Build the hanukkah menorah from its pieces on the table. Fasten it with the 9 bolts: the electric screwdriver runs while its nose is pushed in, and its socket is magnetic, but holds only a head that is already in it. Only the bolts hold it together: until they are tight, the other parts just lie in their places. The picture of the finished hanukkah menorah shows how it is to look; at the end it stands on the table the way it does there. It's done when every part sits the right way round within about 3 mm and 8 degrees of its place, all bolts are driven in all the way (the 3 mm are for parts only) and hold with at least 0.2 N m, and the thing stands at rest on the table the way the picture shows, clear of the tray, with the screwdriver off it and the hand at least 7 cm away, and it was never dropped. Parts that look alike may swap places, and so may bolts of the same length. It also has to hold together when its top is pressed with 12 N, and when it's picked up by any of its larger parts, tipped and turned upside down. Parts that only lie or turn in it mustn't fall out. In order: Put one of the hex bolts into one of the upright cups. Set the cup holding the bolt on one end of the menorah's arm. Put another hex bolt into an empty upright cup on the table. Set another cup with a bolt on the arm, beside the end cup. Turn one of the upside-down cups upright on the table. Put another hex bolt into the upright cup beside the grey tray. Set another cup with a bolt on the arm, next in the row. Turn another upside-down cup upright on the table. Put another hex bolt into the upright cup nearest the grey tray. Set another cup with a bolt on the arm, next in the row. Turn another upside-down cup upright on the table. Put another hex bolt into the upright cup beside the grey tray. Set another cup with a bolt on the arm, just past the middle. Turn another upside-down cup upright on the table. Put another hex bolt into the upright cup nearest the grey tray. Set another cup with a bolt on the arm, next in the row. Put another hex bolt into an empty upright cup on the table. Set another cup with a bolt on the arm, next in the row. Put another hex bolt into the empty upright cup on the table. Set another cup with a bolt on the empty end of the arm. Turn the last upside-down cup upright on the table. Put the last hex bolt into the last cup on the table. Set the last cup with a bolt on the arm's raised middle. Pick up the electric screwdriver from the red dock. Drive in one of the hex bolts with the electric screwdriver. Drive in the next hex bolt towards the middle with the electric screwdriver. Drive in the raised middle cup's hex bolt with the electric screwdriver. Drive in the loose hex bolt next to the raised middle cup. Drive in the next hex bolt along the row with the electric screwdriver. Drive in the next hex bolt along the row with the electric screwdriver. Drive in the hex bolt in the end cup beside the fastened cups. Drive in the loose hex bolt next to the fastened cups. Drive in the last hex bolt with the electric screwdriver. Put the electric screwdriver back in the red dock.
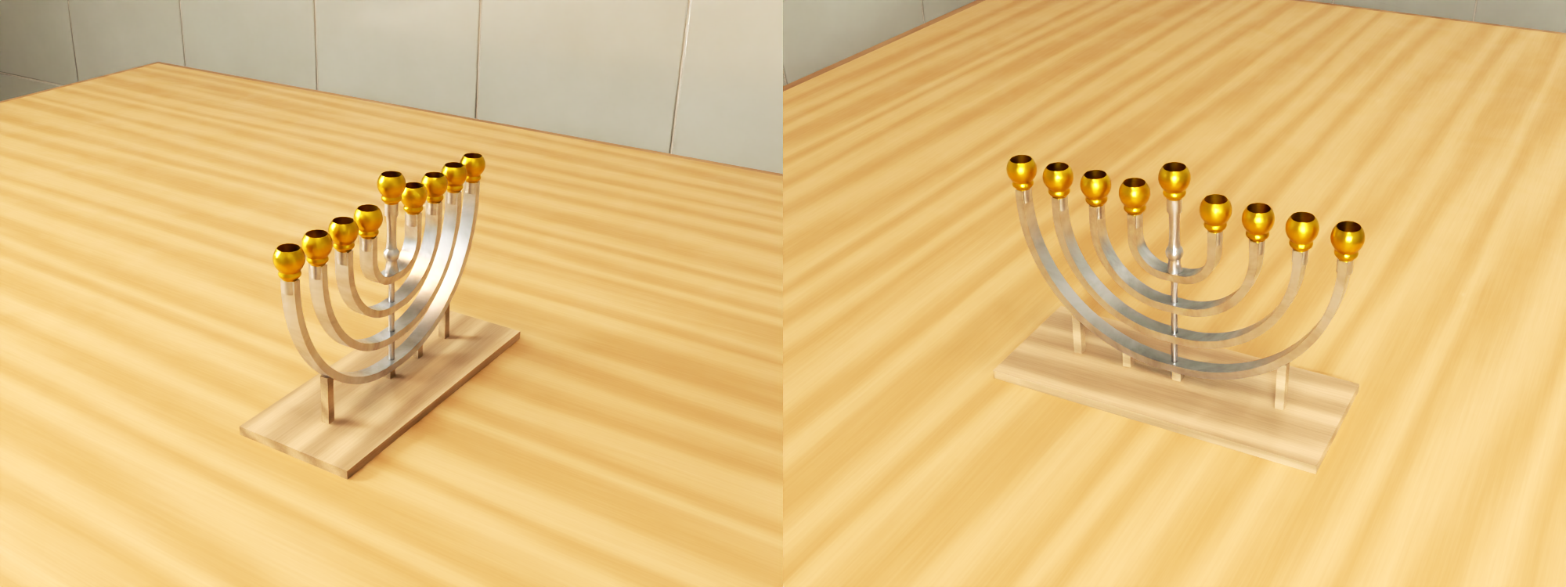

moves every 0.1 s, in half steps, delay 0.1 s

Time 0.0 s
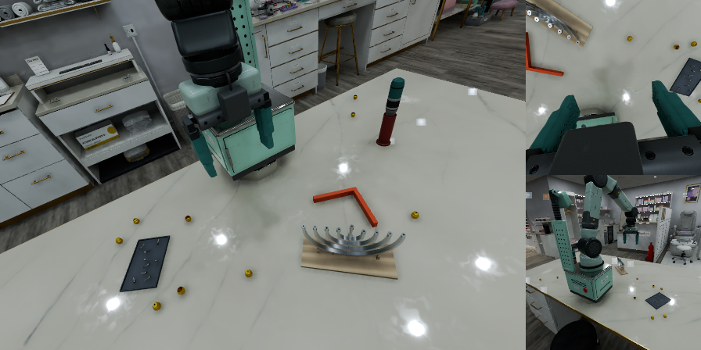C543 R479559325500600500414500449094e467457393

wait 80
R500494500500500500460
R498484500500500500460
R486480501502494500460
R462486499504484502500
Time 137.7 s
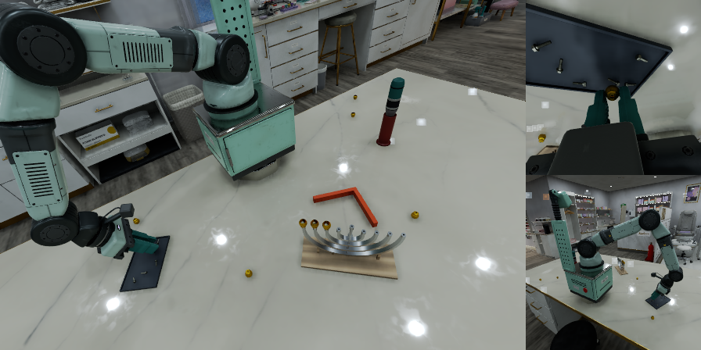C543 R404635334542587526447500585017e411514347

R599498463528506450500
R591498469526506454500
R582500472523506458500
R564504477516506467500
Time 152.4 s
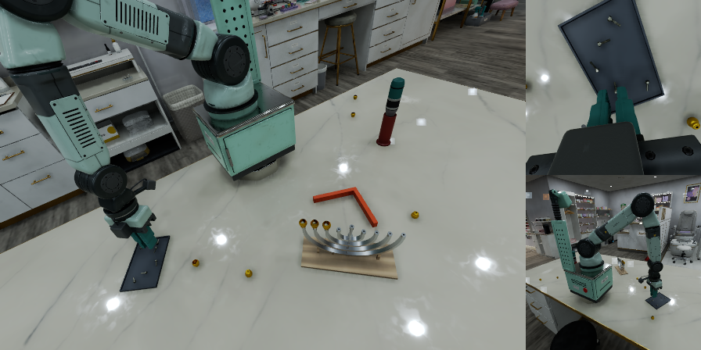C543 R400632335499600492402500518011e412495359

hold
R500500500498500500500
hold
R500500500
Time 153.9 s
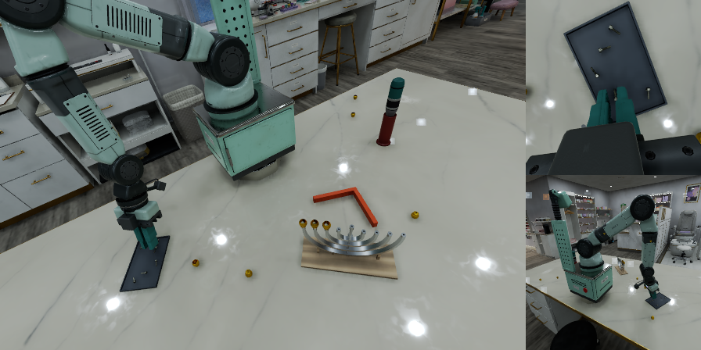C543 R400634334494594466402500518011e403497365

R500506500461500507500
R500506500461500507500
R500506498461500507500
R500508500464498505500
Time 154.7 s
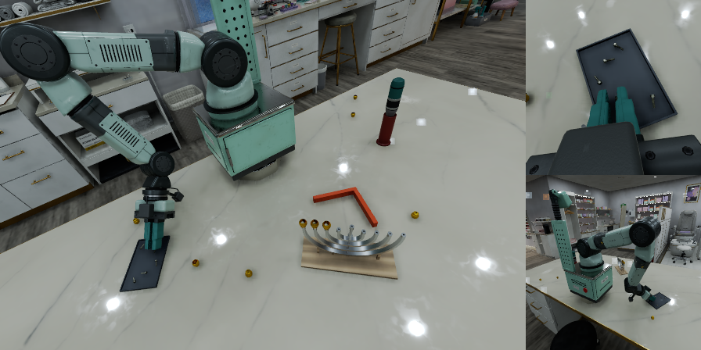C543 R400637334487566426402501518011e383520379

R498504500498500500495
hold
R502500500
hold
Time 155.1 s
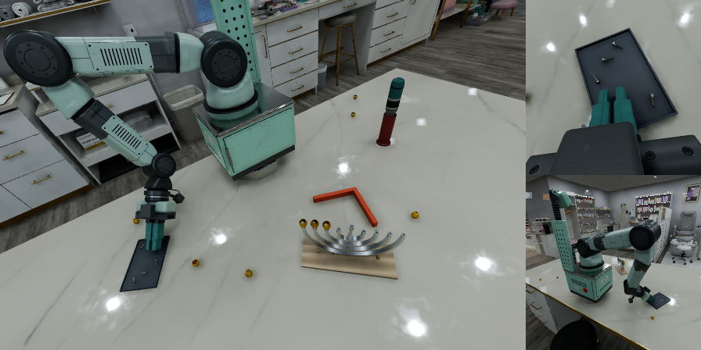C543 R400638334487565425402501517007e381523380

hold
hold
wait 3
Re533492436
hold
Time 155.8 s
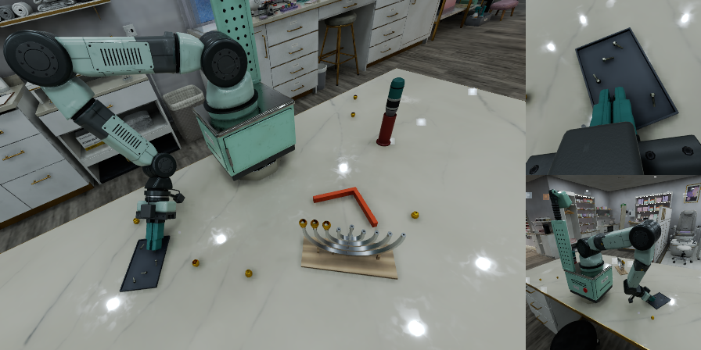C543 R400638334487565425402501518006e381523380

hold
hold
hold
hold
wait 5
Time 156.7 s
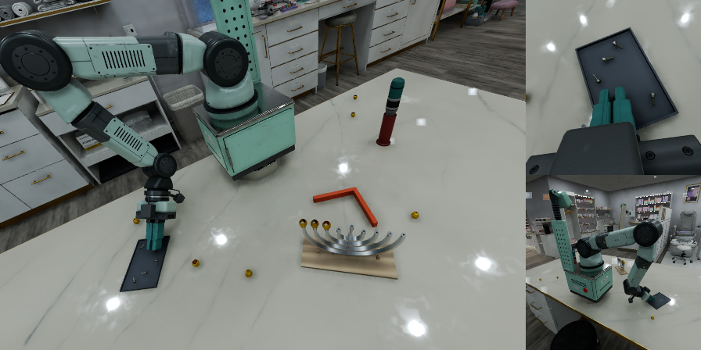C543 R400638334487565425402501517006e385522372

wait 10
R500498500
R500488498502500500500
R502476494508502499500
R511470489524502496500
R521468486541502493500
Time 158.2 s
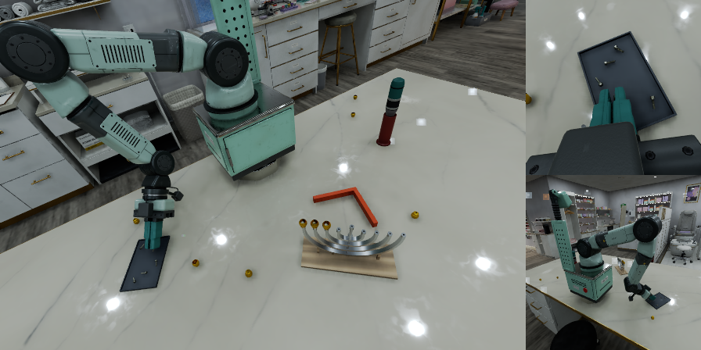C543 R400635334487568428402501518006e387518372

R527478484551502490500
R529490482555504490500
R532496480555504488500
R536496479557506488500
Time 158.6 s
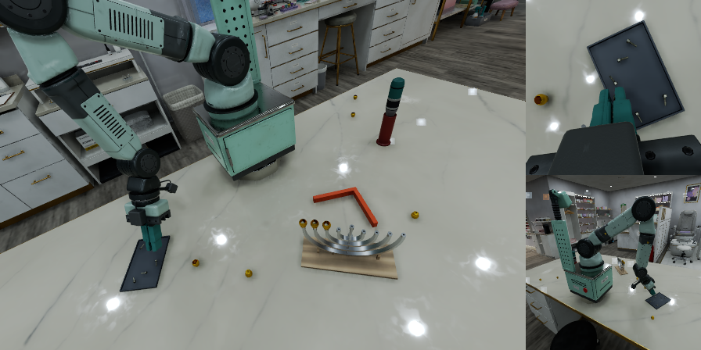C543 R406631330491590457402500520006e405498362

R544494475555506488500
R554494470555506486500
R559496468553508486500
R561496466555508486500
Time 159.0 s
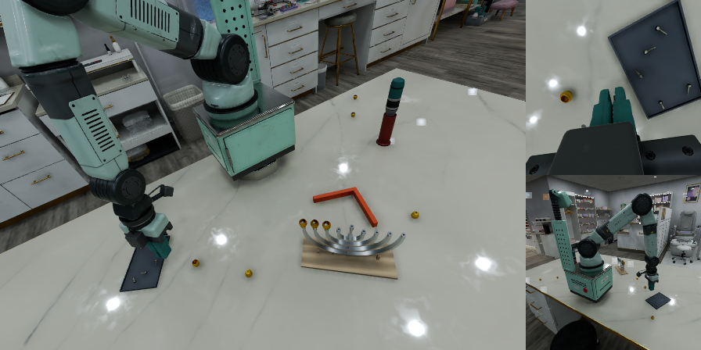C543 R416630325500600496403501525006e423493352

R556498472555508486500
R550500478553506486500
R544504481549504486500
R533510484543504487500
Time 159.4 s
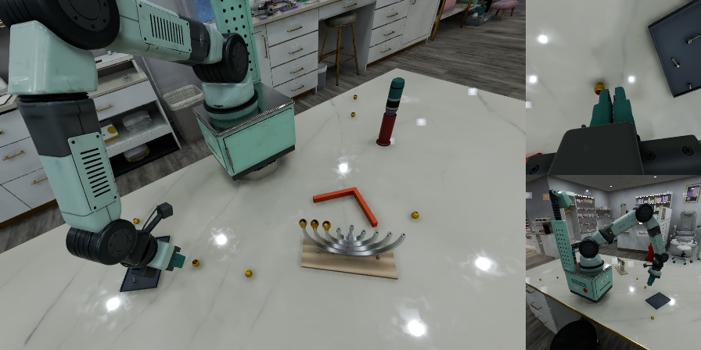C543 R428630318511592537405500530006e434506337

R523516490529502490500
R510516497515502493500
R504510498
R500504500502500500500
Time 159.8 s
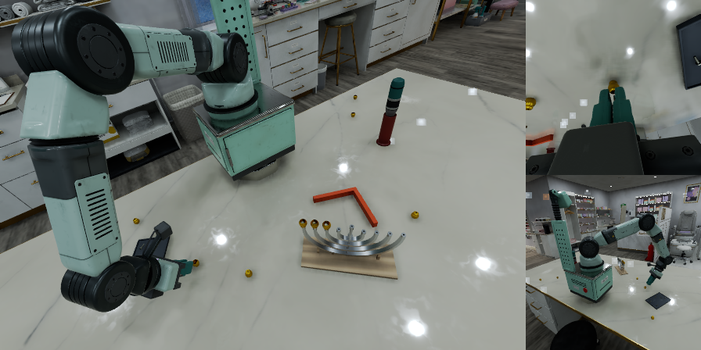C543 R431632317517585550405500532006e434515333

R500502500
hold
R500500500
hold
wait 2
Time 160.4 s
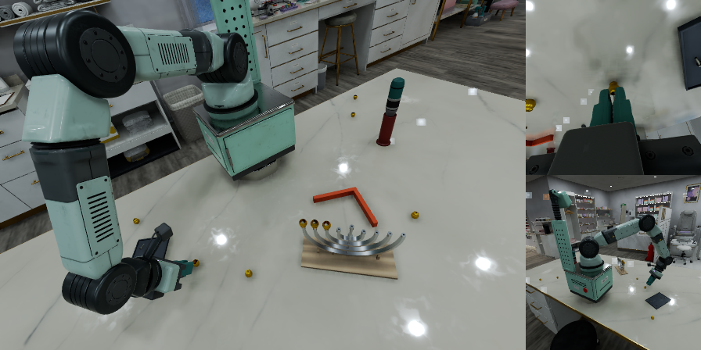C543 R431633317516585550405500531006e434516333

R500500502
R503502510
R507506519
R505512514498500500500
R503516508
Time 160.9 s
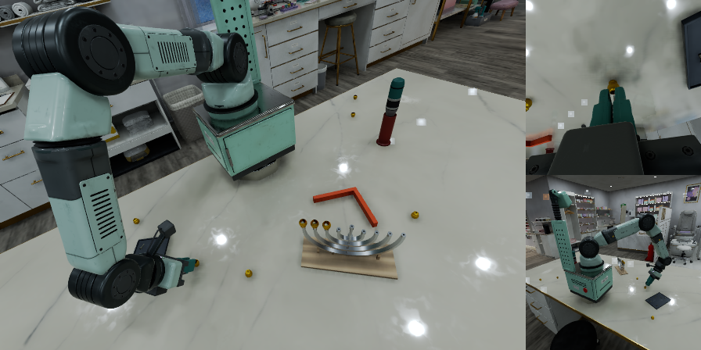C543 R432634319516585550405500531006e434515333

R502518504
R500516502
R500510500
hold
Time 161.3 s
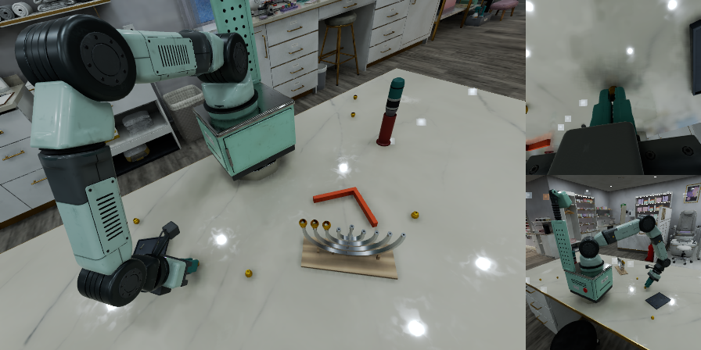C543 R432637320516586549405500531006e434517333

hold
hold
Re508500497
hold
hold
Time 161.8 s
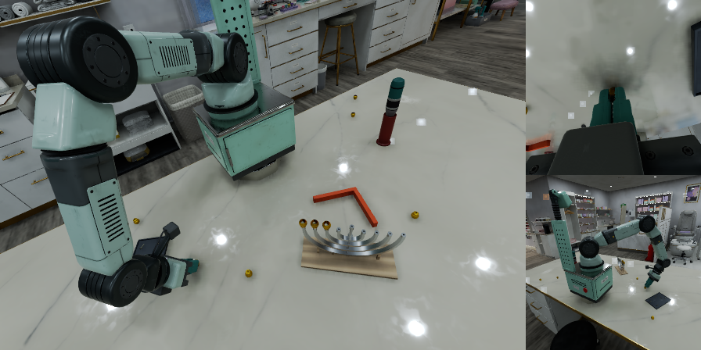C543 R432637320516586549405500531006e435517332

R498500500500500500520
hold
hold
hold
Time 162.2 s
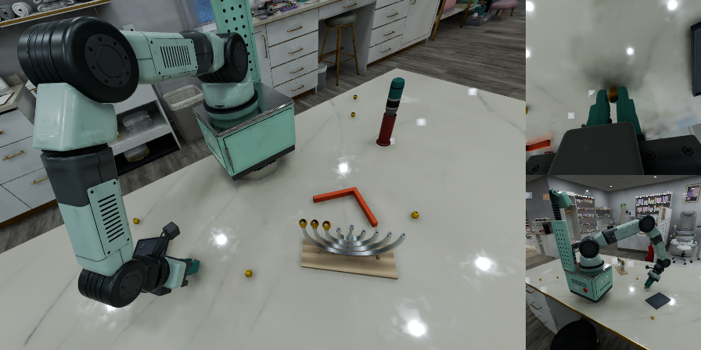C543 R432637320516586549405500531027e435517332

hold
hold
R502502504
R503506508
R505508512
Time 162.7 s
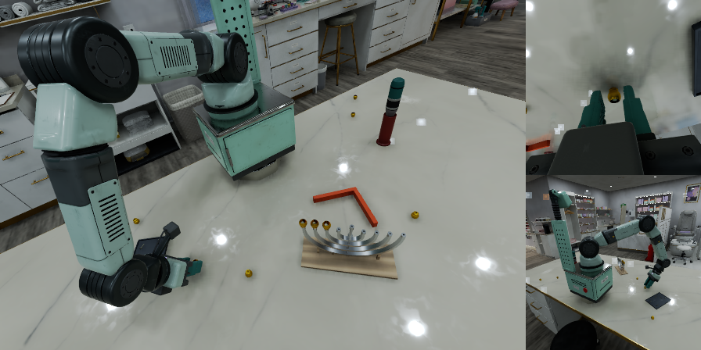C543 R432638321516586549405500531026e435517332

R505508514
R503506512500500500488
hold
hold
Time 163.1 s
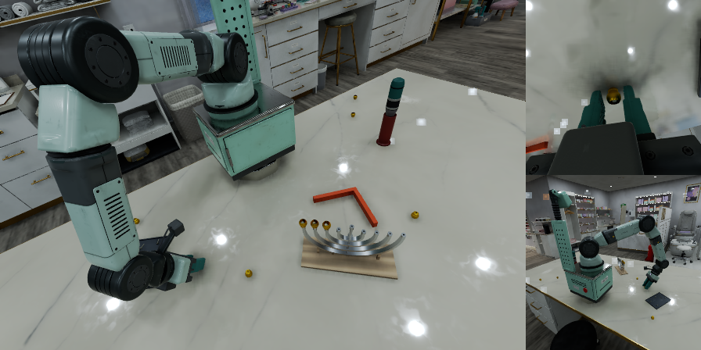C543 R433639323516586549405500531023e435517332

hold
R500498500
R500494500
R500488500
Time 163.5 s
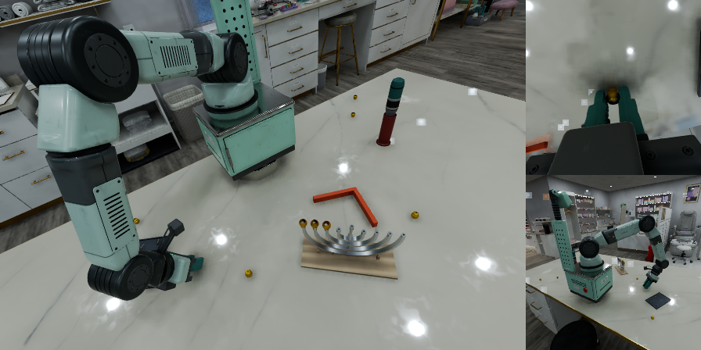C543 R433639323516586549405500531017e435517332

R500484500
R500484500
hold
hold
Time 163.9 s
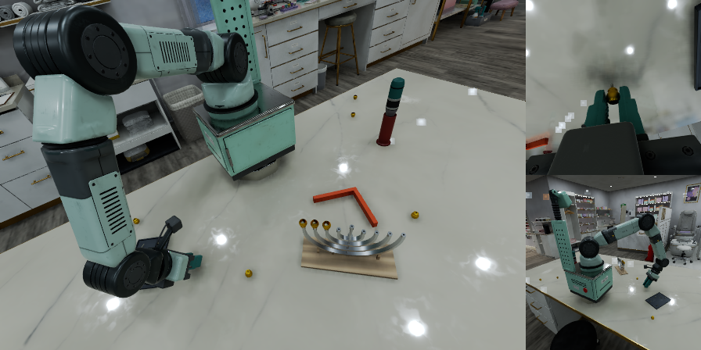C543 R433636323516586549405500531017e435515333

hold
hold
Re523502492
hold
hold
